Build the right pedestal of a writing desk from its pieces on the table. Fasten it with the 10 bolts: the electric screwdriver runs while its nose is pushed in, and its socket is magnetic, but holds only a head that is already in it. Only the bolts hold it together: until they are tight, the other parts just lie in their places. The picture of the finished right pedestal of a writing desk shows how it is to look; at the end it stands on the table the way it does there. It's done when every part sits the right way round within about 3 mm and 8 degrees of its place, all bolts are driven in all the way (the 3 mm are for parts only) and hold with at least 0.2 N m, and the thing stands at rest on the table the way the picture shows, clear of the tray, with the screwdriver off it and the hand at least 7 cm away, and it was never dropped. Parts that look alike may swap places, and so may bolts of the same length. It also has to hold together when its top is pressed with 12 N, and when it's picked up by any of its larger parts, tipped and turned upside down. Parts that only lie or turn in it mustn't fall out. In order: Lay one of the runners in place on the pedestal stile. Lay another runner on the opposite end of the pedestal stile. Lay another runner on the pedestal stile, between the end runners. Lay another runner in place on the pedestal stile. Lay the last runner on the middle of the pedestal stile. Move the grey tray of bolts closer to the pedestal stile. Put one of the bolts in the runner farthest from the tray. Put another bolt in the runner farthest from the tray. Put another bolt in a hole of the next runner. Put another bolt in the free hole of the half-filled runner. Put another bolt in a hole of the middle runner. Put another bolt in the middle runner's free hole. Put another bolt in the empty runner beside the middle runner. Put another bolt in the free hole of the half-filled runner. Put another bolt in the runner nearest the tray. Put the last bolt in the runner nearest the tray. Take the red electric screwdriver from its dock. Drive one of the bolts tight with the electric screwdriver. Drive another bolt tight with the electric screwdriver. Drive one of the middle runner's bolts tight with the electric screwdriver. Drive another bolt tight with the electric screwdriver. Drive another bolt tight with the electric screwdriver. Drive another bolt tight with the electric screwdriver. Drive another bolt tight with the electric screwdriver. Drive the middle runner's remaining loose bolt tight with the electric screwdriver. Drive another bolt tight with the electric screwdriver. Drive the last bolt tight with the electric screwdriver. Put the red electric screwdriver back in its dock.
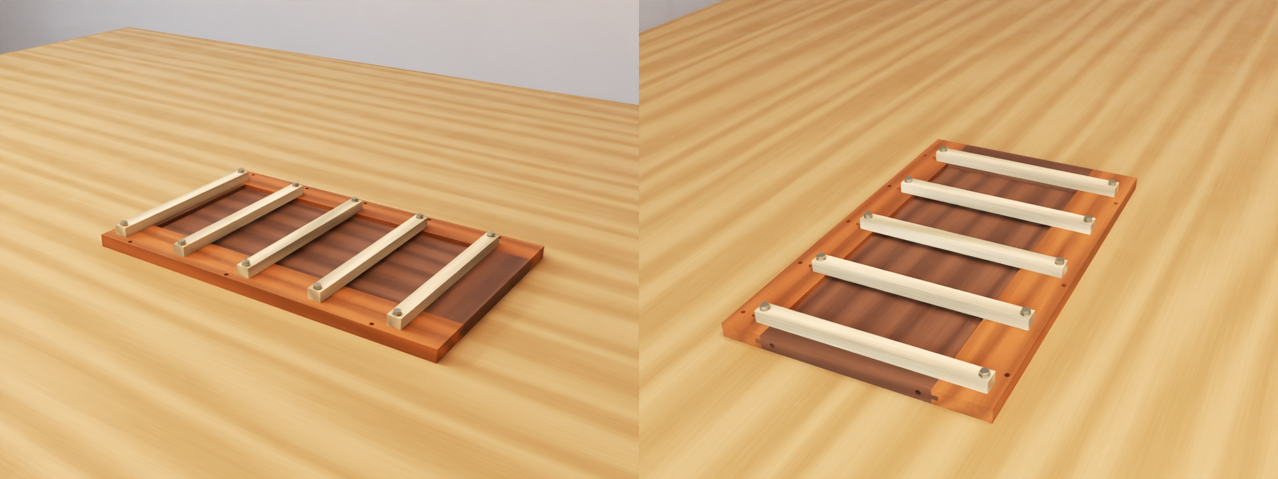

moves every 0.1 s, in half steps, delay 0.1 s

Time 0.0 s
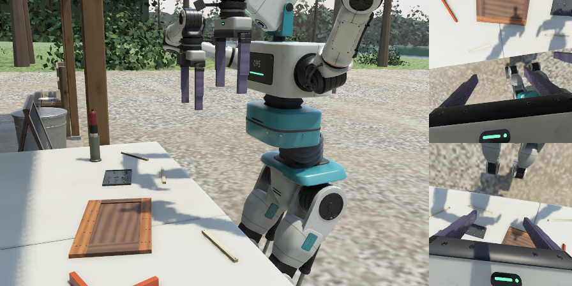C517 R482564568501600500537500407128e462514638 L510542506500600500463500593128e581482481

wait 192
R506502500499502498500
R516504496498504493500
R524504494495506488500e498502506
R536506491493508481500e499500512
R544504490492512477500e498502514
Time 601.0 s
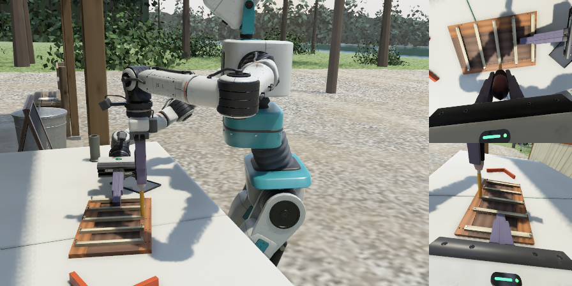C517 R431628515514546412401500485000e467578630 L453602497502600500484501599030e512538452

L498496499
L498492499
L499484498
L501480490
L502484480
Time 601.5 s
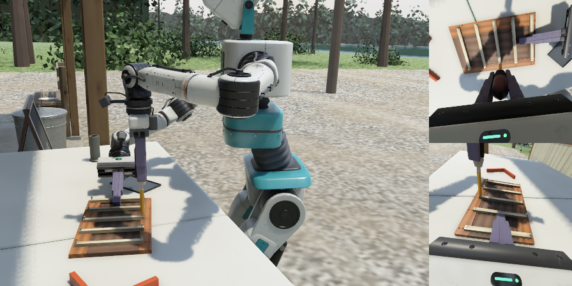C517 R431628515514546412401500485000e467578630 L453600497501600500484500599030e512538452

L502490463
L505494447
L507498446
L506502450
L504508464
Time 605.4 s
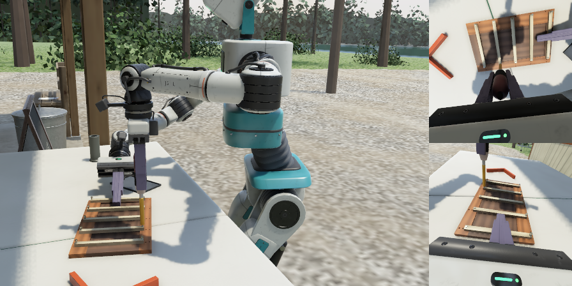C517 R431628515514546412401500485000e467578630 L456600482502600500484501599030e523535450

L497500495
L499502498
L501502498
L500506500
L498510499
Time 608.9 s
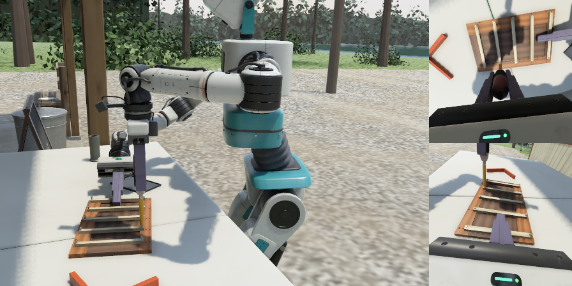C517 R431628515514546412401500485000e467578630 L456601481501600500484500599030e523535450

hold
L499510498
hold
L499510498
hold
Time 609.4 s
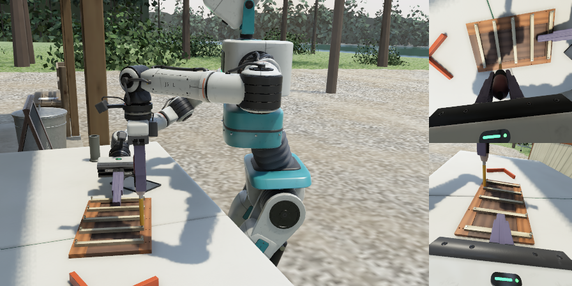C517 R431628515514546412401500485000e467578630 L456601481501600500484500599030e523535450

hold
hold
hold
L498510499
hold
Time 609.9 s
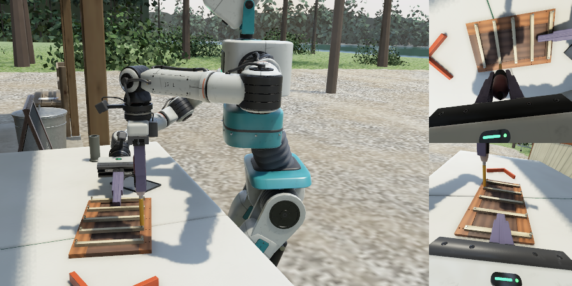C517 R431628515514546412401500485000e467578630 L456601481501600500484500599030e523535450

hold
L498510499
hold
hold
L498510499
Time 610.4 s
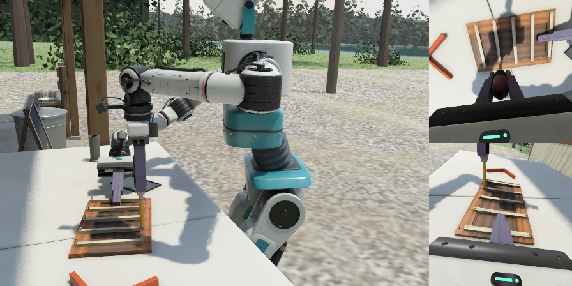C517 R431628515514546412401500485000e467578630 L456601481502600500484501599030e523535450

hold
L498510499
hold
hold
L498510499
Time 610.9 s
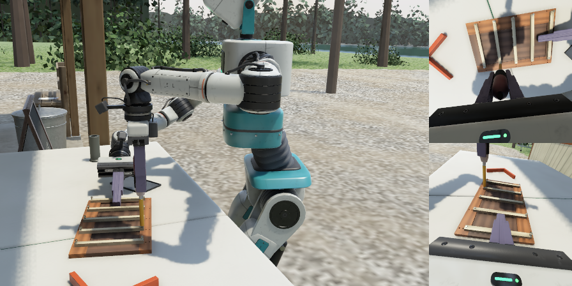C517 R431628515514546412401500485000e467578630 L456601481502600500484501599030e523535450

L499510498
hold
L499510498
hold
L498512499
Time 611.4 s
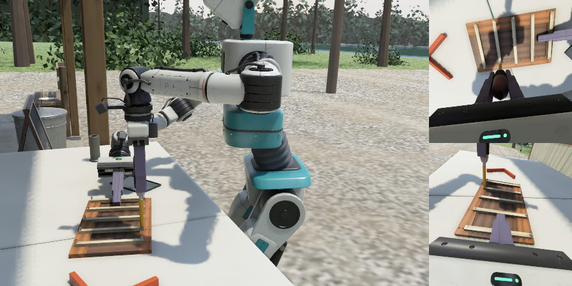C517 R431628515514546412401500485000e467578630 L456602481502600500484500599030e523535450

hold
hold
hold
hold
hold
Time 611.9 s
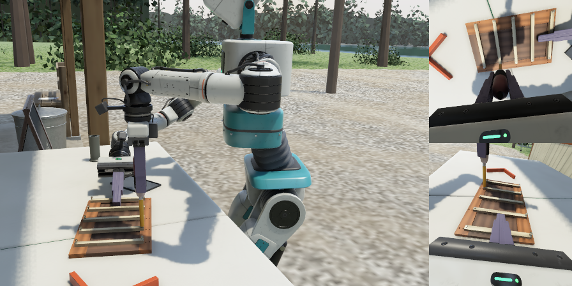C517 R431628515514546412401500485000e467578630 L456602481502600500484501599030e523535450

hold
hold
L499512498
hold
hold
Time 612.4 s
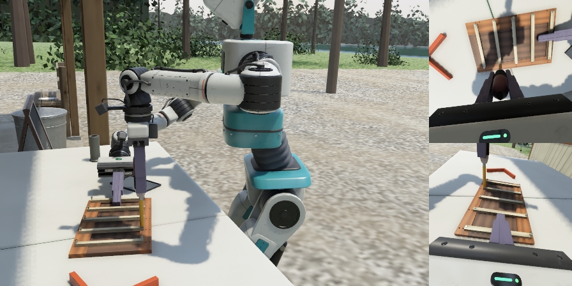C517 R431628515514546412401500485000e467578630 L456602481502600500484500599030e523535450

hold
hold
L498512499
hold
hold
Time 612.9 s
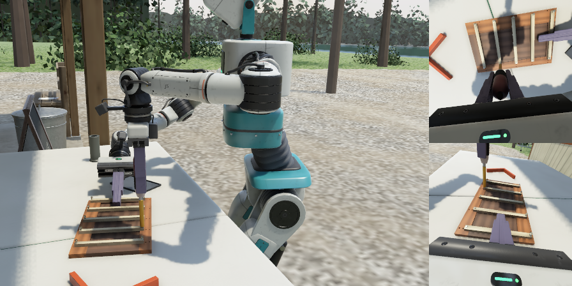C517 R431628515514546412401500485000e467578630 L456602481502600500484501599030e523535450

hold
hold
hold
hold
hold
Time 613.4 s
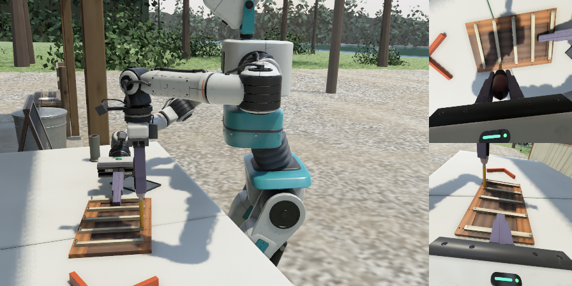C517 R431628515514546412401500485000e467578630 L456602481502600500484501599030e523535450

hold
L498512499
hold
hold
hold
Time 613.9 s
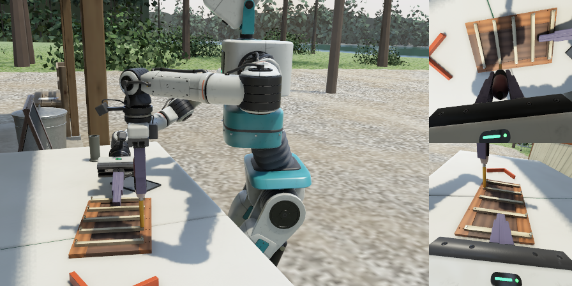C517 R431628515514546412401500485000e467578630 L456603481502600500483501599030e523535450

hold
hold
hold
hold
hold
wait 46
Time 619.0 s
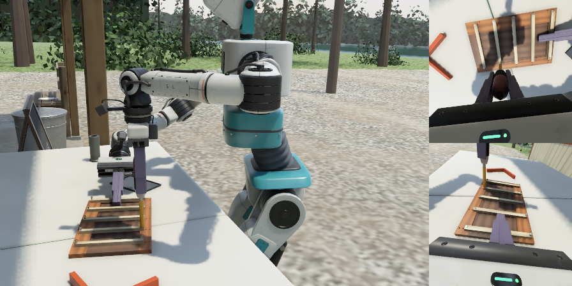C517 R431628515514546412401500485000e467578630 L456603481502600500484501599030e523535450

hold
hold
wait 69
L498510499
L498508499
L498504499
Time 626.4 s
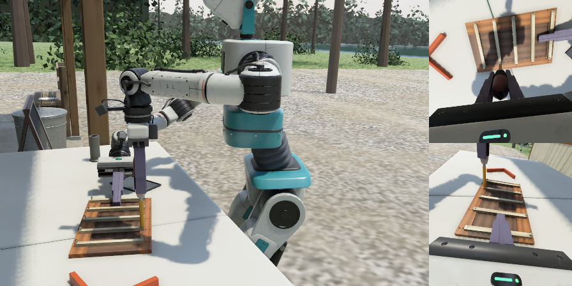C517 R431628515514546412401500485000e467578630 L456603481502600500484501599030e523535450

L498500499
L498494499
L499490498
L500482494
L500482485
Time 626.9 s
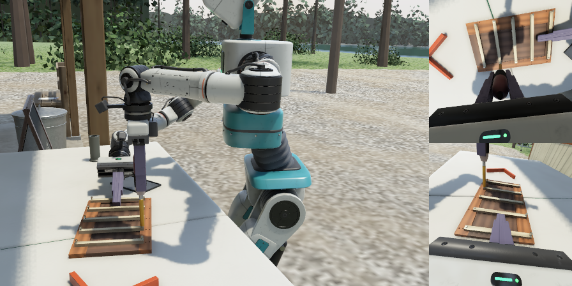C517 R431628515514546412401500485000e467578630 L456600481502600500484500599030e523535450

L502486471
L505490454
L508494444
L507502446
L504506455498500499500
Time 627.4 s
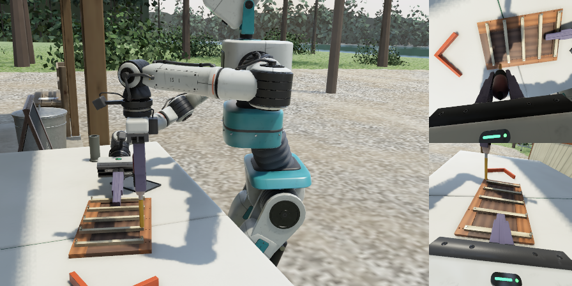C517 R431628515514546412401500485000e467578630 L458597471502600501484500599030e528533449

L502508470
L501510484
L500510494
L498508499
L498506499
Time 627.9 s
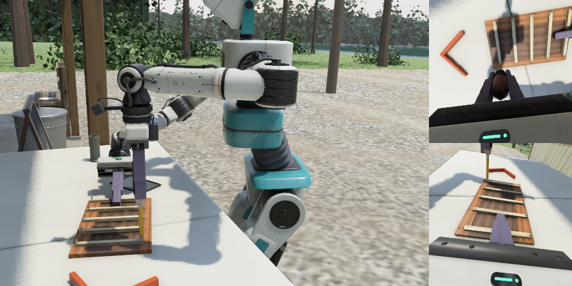C517 R431628515514546412401500485000e467578630 L459599465502600500484501599030e531532449

L498504499
L498504499
hold
hold
hold
hold
